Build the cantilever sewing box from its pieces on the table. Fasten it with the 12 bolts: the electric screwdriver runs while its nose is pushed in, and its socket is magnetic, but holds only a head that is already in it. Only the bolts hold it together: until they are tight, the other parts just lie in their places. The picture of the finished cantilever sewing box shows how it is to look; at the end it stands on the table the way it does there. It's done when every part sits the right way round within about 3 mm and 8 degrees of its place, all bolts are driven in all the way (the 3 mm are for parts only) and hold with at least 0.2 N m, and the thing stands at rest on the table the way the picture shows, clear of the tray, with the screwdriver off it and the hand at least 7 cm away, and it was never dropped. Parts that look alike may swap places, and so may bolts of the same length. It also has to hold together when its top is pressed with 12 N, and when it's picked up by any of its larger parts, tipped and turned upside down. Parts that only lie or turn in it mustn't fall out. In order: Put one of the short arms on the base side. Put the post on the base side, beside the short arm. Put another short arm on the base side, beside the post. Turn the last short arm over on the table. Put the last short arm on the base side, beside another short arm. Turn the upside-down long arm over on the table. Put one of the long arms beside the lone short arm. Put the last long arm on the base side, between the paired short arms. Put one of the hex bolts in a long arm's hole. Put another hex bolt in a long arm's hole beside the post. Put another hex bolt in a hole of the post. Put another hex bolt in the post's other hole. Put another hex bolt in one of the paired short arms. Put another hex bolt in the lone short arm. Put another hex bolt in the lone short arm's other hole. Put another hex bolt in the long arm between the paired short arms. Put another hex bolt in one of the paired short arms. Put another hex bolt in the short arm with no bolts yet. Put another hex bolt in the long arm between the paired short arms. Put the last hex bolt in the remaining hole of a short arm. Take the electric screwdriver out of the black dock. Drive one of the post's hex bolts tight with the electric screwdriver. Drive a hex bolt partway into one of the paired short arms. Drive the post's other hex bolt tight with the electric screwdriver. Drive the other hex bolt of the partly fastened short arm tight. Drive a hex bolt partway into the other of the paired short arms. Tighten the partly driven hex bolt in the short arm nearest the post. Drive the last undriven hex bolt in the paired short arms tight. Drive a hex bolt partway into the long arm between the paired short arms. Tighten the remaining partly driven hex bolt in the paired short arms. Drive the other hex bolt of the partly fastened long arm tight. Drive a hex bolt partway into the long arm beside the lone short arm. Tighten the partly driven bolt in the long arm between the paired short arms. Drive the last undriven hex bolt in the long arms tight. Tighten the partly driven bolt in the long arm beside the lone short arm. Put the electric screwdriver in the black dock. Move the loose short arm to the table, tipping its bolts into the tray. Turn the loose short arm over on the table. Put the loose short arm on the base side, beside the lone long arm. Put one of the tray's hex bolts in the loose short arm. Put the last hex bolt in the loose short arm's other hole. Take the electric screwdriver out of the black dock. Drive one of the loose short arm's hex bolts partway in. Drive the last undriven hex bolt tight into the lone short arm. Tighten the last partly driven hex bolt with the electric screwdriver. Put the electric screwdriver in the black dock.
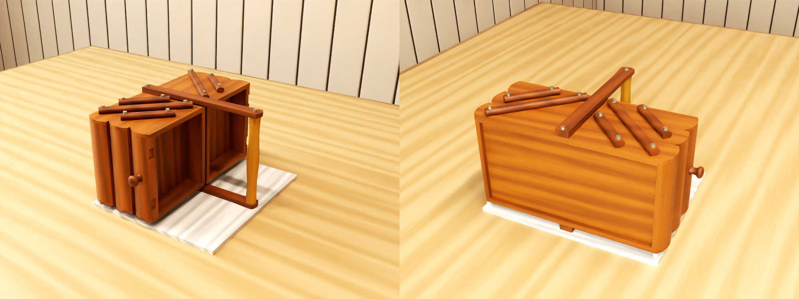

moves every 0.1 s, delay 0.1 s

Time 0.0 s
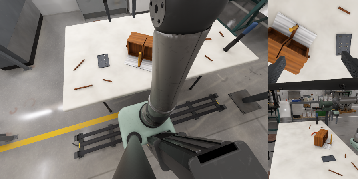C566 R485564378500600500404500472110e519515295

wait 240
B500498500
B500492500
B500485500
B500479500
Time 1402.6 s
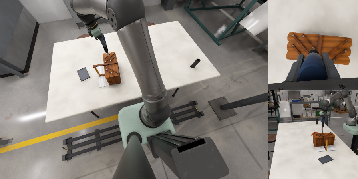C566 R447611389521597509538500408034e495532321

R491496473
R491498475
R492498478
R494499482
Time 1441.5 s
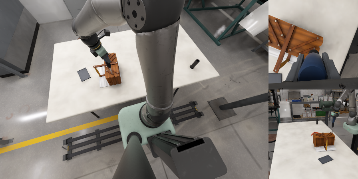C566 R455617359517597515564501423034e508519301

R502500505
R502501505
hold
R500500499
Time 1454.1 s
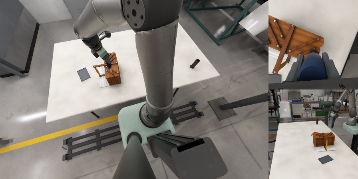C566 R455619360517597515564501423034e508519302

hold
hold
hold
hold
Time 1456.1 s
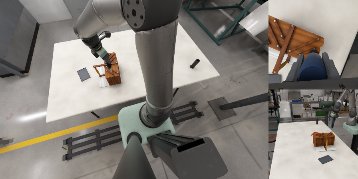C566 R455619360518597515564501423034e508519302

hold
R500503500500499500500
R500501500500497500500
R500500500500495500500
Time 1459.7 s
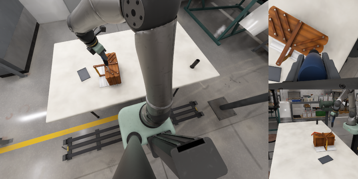C566 R449614363516597517573500431034e506521304

R490499504
R492500504
R494501503
R495501503
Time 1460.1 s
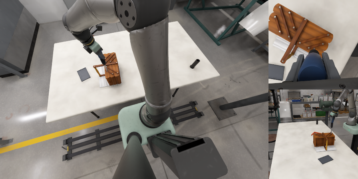C566 R445614364516597517573500431034e504522307

R496501502
R497502501
R499502500
R500501500
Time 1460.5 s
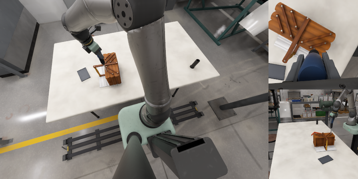C566 R443615365516597517573500431034e503523308

hold
hold
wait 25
R499500502
R499501504
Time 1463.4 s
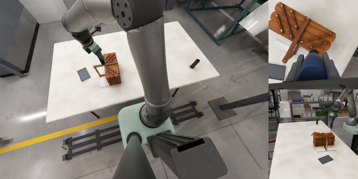C566 R443615365516597517573500431034e502523308

R499500505
R499499505
R498500504
R499500504
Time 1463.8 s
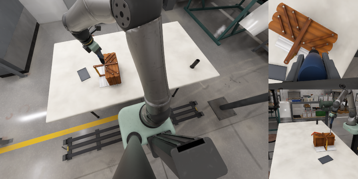C566 R443616367516597517573500431034e502524310

hold
R500499501
hold
hold
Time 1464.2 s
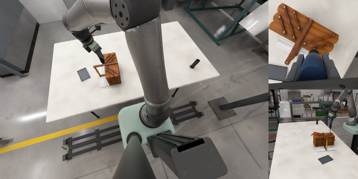C566 R443616368516597517573500431034e501524310

R500499500
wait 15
R500501500
R500505500e502507502
R500506500
hold
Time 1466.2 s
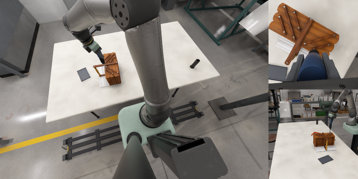C566 R442615368516597517573500431034e502524311

R500502500
hold
hold
hold
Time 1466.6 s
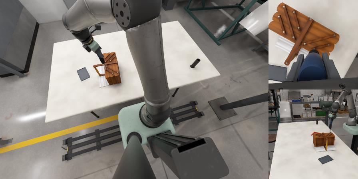C566 R442616368516597517573500431034e502524311

hold
hold
hold
hold
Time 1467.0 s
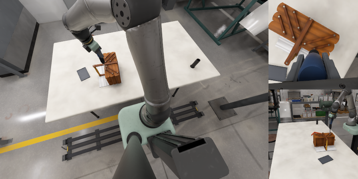C566 R442616368516597517573500431034e502524311

hold
hold
hold
hold
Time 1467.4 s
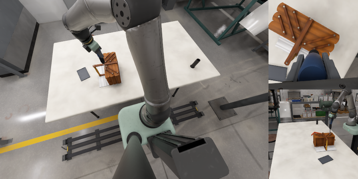C566 R442616368516597517573500431034e502524311

hold
hold
hold
hold
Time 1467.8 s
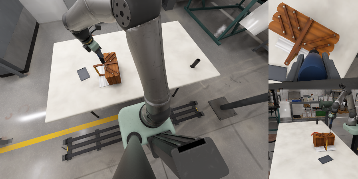C566 R442616368516597517573500431034e502524311

R500503500
hold
R500503500
R500503500
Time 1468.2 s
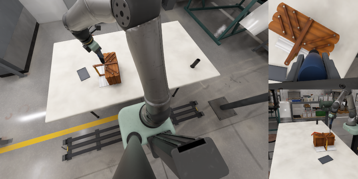C566 R442616368516597517573500431034e502524311

hold
R500504500
hold
hold
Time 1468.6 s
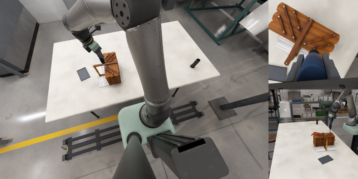C566 R442616368516597517573500431034e501525311

hold
hold
hold
hold
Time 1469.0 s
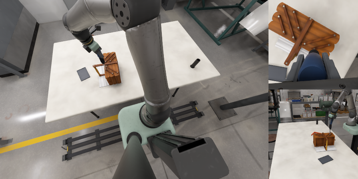C566 R442616368516597517573500431034e501525311

hold
R500504500
hold
R500503500
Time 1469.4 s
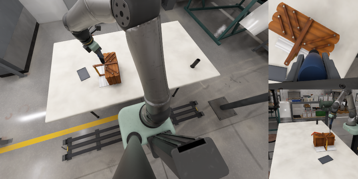C566 R442617368516597517573500431034e501525311

hold
R500504500
hold
hold
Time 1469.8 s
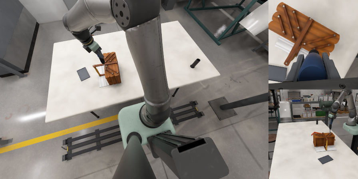C566 R442617368516597517573500431034e501525311

hold
R500504500
hold
R500504500
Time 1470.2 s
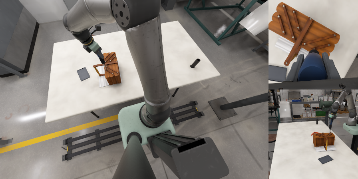C566 R442617368516597517573500431034e501525311

hold
R501504500
hold
R500505500
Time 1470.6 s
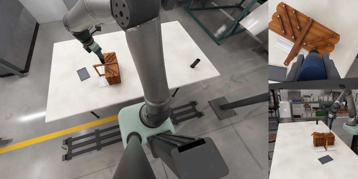C566 R442617368515597517573500431034e501525311

hold
hold
hold
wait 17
R500503500500499500500
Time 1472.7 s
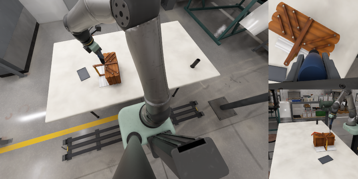C566 R442617368516597517573500431034e501525311

R501501500500497500500
R501500500500494500500
R500500501500492500500
R500499501500493500500
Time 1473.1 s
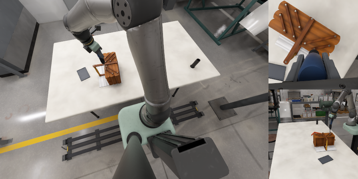C566 R442616368514597518579500438034e502524310

R500499501500495500500
R500498500
R500496500
R500495500
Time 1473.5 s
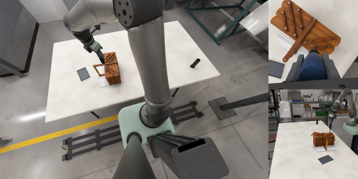C566 R443616368513597518581500441034e503524310

R500494500
hold
R500499500
hold
hold
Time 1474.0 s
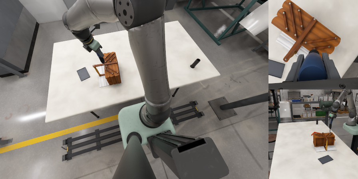C566 R442615368513597519581500441034e503523310

hold
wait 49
R501495504
R503491509
R507491518
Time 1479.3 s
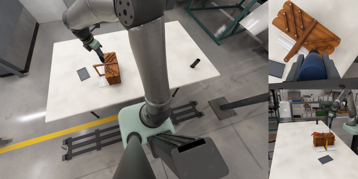C566 R443613370513597519581500441034e504524310

R511493527
R513496534
R513497536
R511498534
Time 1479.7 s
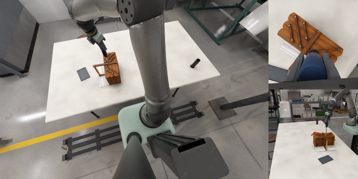C566 R449611386513597518581500441034e504526316

R510499530
R509500525
R508500520
R507501517
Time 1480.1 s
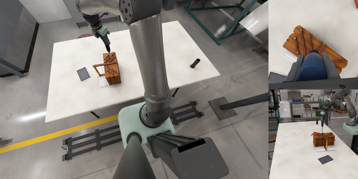C566 R452612396513597519581500441034e504529322

R506501514
R504501512
R503501509
R502501508
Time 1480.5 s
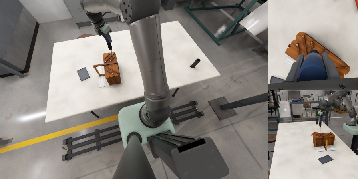C566 R454612401513597519581500441034e504531325

R502500507
R502501505
R501502503
R500502501
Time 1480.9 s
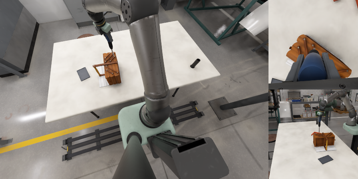C566 R455613403513597519581500441034e504533327

R500501500
hold
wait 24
R500499501
R500500502
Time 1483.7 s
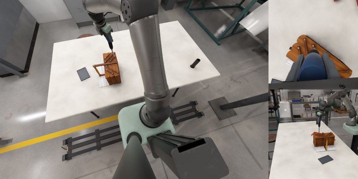C566 R455614404513597519581500441034e504533327

R501501504
R502501504
R502500504
R502500503
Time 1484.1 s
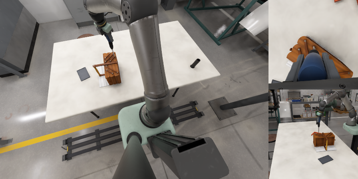C566 R455615406513597519581500441034e504534328

R501500502
R501499501
R500499501
hold
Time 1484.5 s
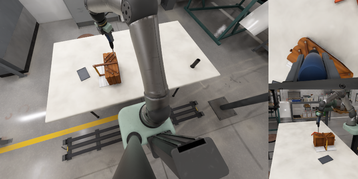C566 R456615406513597519581500441034e504534329

R500499500
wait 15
R500500500
R500503500e501507500
R500507500
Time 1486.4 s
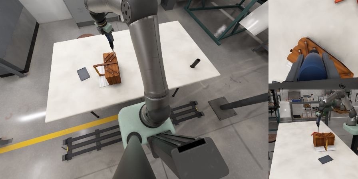C566 R456614406513597519581500441034e504533329

R500505500e501508500
hold
R500503500
hold
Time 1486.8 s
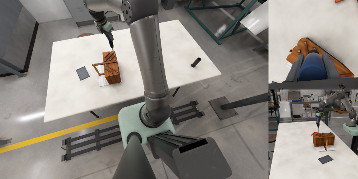C566 R456613406513597519581501441034e504534329

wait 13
R500503500
R500504500
R500505500
R500505500
R500505500
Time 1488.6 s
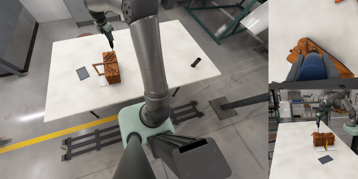C566 R456614406513597519581500442034e504534329

hold
R500505500
R500506500
hold
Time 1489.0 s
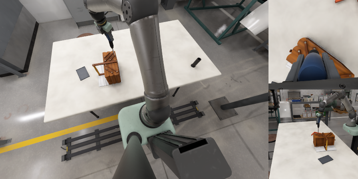C566 R456614406513597519581501441034e504534329

hold
hold
hold
R500506500
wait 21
R500505501499499500500
R500504501499497500500
R500502501500496500500
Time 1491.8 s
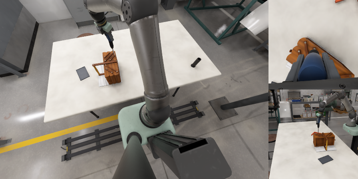C566 R456614407513597519581500442034e505534329

R500501500500494500500
R500501501500492500500
R501500501500494500500
R501499500500497500500
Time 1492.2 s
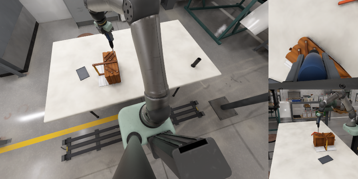C566 R455613407512597520586500450034e506533328

R500498500
R500497500
R500496500
hold
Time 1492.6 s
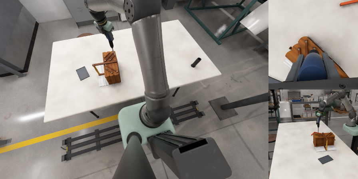C566 R456613406511597520587500451034e506533328

hold
R500497500500500500500
hold
hold
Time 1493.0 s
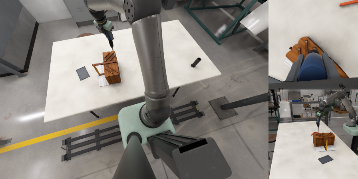C566 R455612407511597520587500451034e506533328

hold
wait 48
R500497500
R500494500
R500492500
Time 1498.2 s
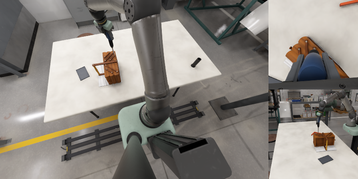C566 R455611407511597520587500451034e506533328

R501492500
R501492500
R500493500
hold
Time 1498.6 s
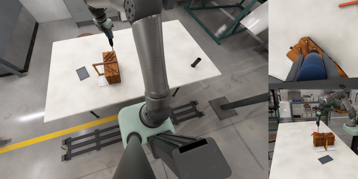C566 R456609407511597520587500451034e506532327

R500498499
hold
hold
hold
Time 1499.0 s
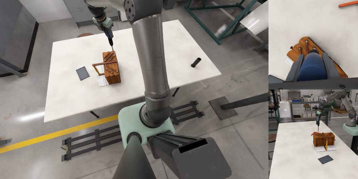C566 R456608407511597520587500451034e507532327

hold
R500499500
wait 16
R503494500
R507489500500501500500
R517489500500502500500
R528492501500503500500
